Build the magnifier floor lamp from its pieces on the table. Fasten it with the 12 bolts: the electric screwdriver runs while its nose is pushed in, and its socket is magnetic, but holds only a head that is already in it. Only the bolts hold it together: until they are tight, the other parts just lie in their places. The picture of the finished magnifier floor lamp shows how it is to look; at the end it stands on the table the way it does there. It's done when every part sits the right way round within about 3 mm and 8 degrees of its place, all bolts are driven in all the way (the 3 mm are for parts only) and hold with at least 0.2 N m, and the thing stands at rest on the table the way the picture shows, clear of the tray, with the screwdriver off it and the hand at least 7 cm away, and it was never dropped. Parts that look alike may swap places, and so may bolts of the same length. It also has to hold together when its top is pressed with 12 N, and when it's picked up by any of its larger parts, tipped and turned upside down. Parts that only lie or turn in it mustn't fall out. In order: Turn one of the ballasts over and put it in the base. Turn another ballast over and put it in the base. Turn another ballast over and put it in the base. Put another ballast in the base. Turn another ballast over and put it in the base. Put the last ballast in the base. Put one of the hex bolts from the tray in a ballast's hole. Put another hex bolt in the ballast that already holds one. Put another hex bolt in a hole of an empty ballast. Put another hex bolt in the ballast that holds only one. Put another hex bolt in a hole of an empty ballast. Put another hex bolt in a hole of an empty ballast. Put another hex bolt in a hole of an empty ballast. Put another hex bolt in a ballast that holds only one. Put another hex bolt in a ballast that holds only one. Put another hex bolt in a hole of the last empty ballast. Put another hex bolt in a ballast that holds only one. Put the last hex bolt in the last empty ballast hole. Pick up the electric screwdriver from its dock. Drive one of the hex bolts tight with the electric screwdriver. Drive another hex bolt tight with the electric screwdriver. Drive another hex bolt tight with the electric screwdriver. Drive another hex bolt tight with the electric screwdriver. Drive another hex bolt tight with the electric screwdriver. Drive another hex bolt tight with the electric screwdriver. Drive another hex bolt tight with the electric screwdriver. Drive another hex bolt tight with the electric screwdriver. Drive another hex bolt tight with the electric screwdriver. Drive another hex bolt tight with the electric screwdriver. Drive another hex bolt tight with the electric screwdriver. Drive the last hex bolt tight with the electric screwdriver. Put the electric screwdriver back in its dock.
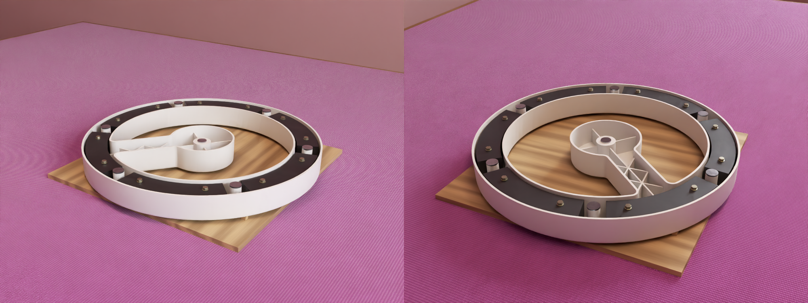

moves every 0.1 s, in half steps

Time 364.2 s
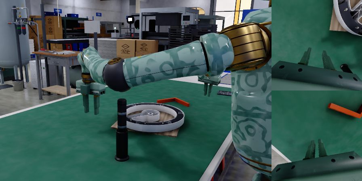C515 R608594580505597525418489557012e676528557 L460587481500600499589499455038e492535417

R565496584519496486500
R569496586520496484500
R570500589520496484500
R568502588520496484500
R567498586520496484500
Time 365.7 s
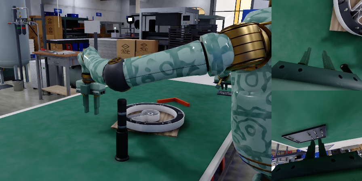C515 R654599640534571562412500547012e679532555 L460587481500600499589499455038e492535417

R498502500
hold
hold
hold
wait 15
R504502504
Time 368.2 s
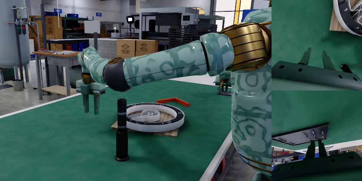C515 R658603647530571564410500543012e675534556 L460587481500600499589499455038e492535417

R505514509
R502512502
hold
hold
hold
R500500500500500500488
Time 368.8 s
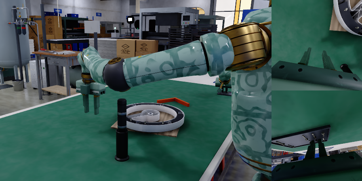C515 R658605648530571564410500543012e673536556 L460587481500600499589499455038e493535417

hold
hold
hold
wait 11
R502494500
R500484498
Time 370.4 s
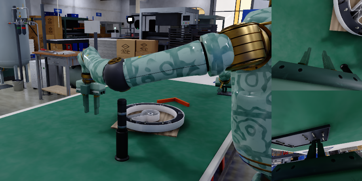C515 R658605648530571564410500543006e673536556 L460587481500600499589499455038e492535417

R491468491500500504500
R474456482497502508500
R451462467493504513500
R428480451490506521500
R415492442490508523500
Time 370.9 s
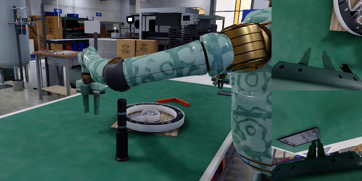C515 R645597639523577559412491546006e678531556 L460587481500600499589499455038e492535417

R411496442488508523500e488492505
R407496439488510525500
R407496435486510525500
R407498435486508525500
R407498435486510525500
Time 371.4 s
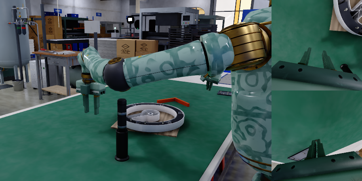C515 R620596622508587548420477555006e674530557 L460587481500600499589499455038e493535417

R407498435486510523500
R407496437486510523500
R407494435486510523500e463500507
R405492435486510523500
R407492437484510521500
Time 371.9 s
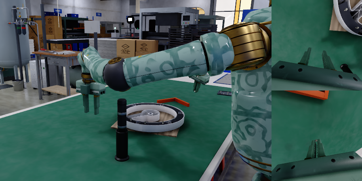C515 R594595605493593536432469566006e665532558 L460587481500600499589499455038e493535417

R409492438484510521500
R411492438484510523500
R411494438484510521500
R409494438484510521500
R411494440484510521500
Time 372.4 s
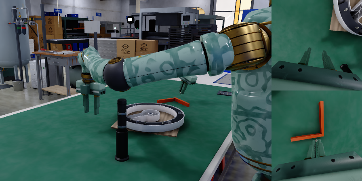C515 R569593587478595523445468578006e652534558 L460587481500600499589499455038e493535417

R413494438482510520500
R411492438482510520500e449504491
R411490440482510518500
R411488440482510518500
R411492438482510518500
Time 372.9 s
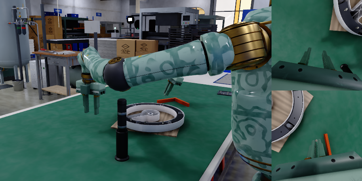C515 R547592572465593511458474587006e637537555 L460587481500600499589499455038e493535417

R411492436480510518500
R411492436480510518500
R413490440480510518500
R413490440480508518500
R413488440480508518500
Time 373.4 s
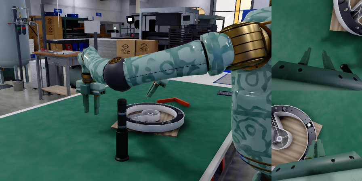C515 R521590555450587497469486594006e620540547 L460587481500600499589499455038e493535417

R415488442480510516500
R415488442480510516500
R428498449483508515500
R445516463487506511500
R468526479493504507500
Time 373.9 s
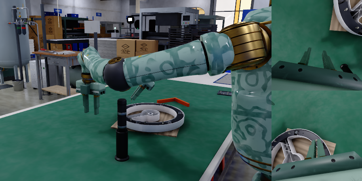C515 R500590540438578486478500598006e605542535 L460587481500600499589499455038e493535417

R487524491
R498518500
hold
hold
hold
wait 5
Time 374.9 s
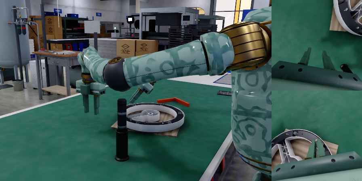C515 R499593539438577486479500598006e603544532 L460587481500600499589499455038e493535417

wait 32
R502500498498500500500
R502504500496500500500
R500506500496500500500
R500506498
R500504500
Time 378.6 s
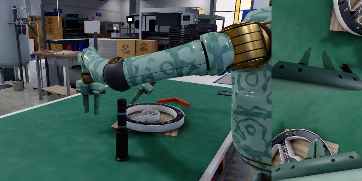C515 R499595539438577485479502598006e602544531 L460587481500600499589499455038e493535417

R500502500
hold
R502502498
R500504500
R500504500
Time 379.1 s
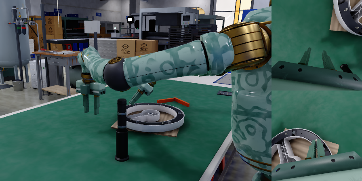C515 R499596539438577485479502598006e602544531 L460587481500600499589499455038e493535417

hold
R500502498
hold
hold
hold
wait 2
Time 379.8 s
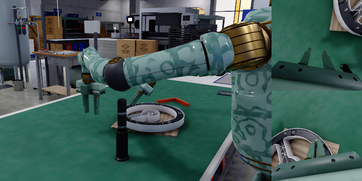C515 R499596539438577485479502598006e602545531 L460587481500600499589499455038e493535417

hold
hold
hold
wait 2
R500498500498500500514
R500498500498500500506
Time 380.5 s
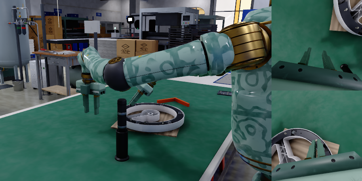C515 R498596539438577484479503598007e601544530 L460587481500600499589499455038e493535417

hold
R502500500
R502498500
R502488500
R504476498
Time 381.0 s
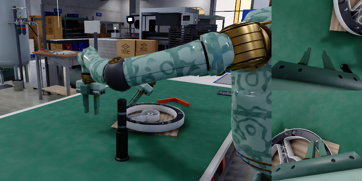C515 R498595539438577484479503598012e602544531 L460587481500600499589499455038e493535417

R512466497494506497500e518488526
R520462496484512495500
R526474496478518494500
R531488495475522492500
R533494495473522492500
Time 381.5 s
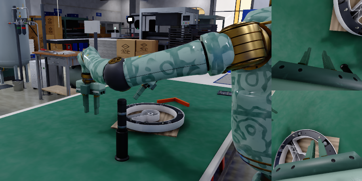C515 R504588538440577481493518598012e608543538 L460587481501600499589499455038e493535417

R534492497475522490500
R536492497475524490500
R535492495475524490500
R535492495473522490500
R534492497473522490500
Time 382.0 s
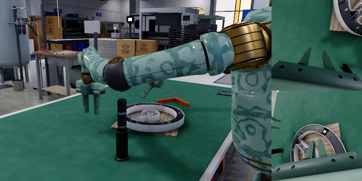C515 R513586537442578475517541589012e617544544 L460587481501600499589499455038e493535417

R534492497475522488500
R533492495475522488500
R533494495475522488500
R533494495475524486500
R533494495475524486500
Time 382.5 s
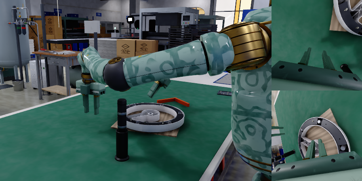C515 R522585537445578470539556573012e625544548 L460587481501600499589499455038e493535417

R533494495477522488500
R535494495477522488500
R537492495475522486500e529488517
R536492497475522484500
R536492497475522484500
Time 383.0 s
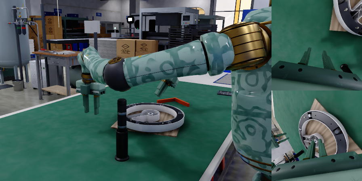C515 R532583536448577464563564544012e633542552 L460587481500600499589499455038e493535417

R534492497477522486500
R532492497477522486500
R534492497477522484500
R534494497477522484500
R532492497477522484500
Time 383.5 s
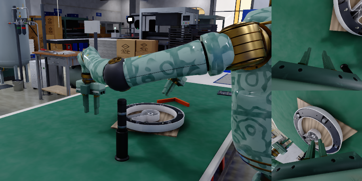C515 R540581535450576459578560518012e641540555 L460587481500600499589499455038e493535417

R532492497478522482500
R534492497478522482500
R534492497478522482500
R535492495478522482500
R535492495478522482500
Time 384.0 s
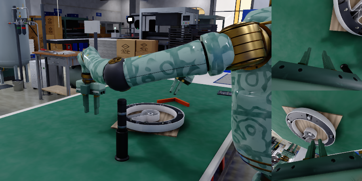C515 R550579535454575452588545484012e649537557 L460587481500600499589499455038e493535417

R533492495480522482500
R533492495480522480500
R532494497480520480500
R534494497478520480500
R535494495478522480500
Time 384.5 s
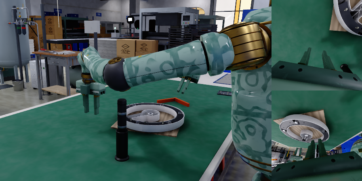C515 R558578534456573448589525461012e656534558 L460587481500600499589499455038e493535417

R532494497482520480500
R528492497484516482500
R524492496485514487500
R518496498491510489500
R512498499495506493500
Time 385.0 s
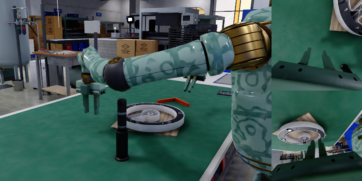C515 R566576533459571443582502443012e662532559 L460587481500600499589499455038e493535417

R506498499496504496500
hold
hold
hold
hold
B500498501
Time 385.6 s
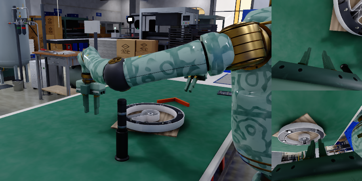C515 R567576533459571443581499442012e662531559 L460587481500600499589499455038e493535417

B500493505
B500485511
B501476518
R504500502 B501468524
B501461529
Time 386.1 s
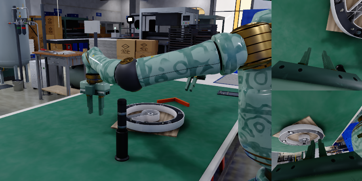C515 R569576538463571440585499447012e662531568 L465587479501600499592499461038e501535417

B502454534
B502448538
B502443542
B503440545
B503438546
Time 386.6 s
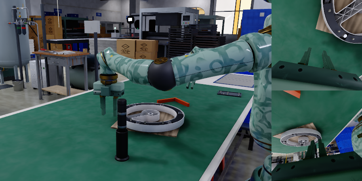C515 R573576550473571435592500461012e660531593 L480586475501600499597499476038e523535420

B503436547
B503437546
B503438546
B503440544
B503444541
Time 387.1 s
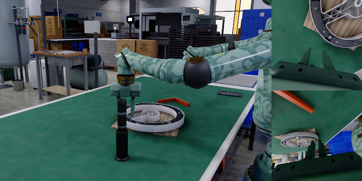C515 R575576563484571432597500476012e653531622 L495586474501600499600499492038e549535427

B502449537
B502456532
B501461529
B501470523
B501477517
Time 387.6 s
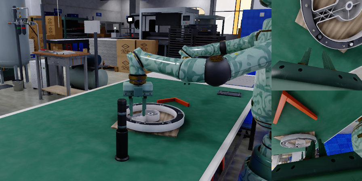C515 R575576573492571430599500488012e645531641 L506586475501600499600499504038e565535435

B500486510
B500494504
hold
hold
hold
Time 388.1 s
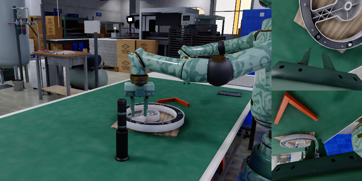C515 R574576575493571430599499490012e644531644 L507587475501600499600499506038e568535437

hold
hold
hold
hold
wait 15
Re502522496
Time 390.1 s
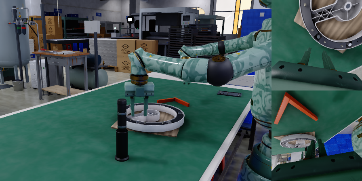C515 R574576575493571430599500490012e644531644 L507587476501600499600499505038e568535437

Re507544491
Re507550487
Re506552482
Re504554478
Re502552476
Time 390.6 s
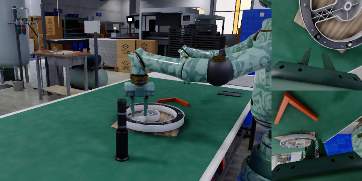C515 R574576575493571430599500490012e646545640 L507587476501600499600499505038e568535437

Re501552472
Re499552468
Re497552464
Re497550464
R508502505e504532478
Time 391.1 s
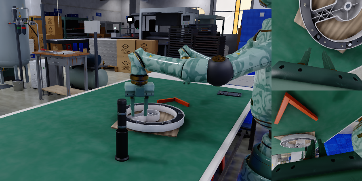C515 R575576575493571430599500490012e646559631 L507587476501600499600499505038e568535437

R515504515
R527504533
R538506550
R549512563e560492529
R558514571
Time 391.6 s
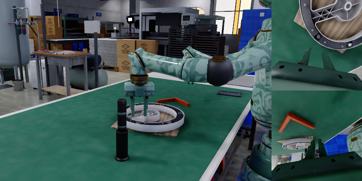C515 R584579588493571430599500489012e656559636 L507587476501600499600499505038e568535437

R560514574
R557514577e566480526
R559516582
R561516582
R561514582e559468517
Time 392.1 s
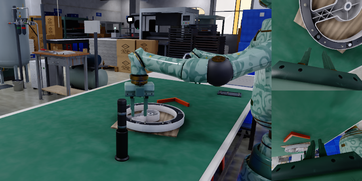C515 R599582608493571430599500489012e676552643 L507587476501600499600499505038e568535436

R559516580
R559516578
R561514578e543468510
R564514574
R566516570
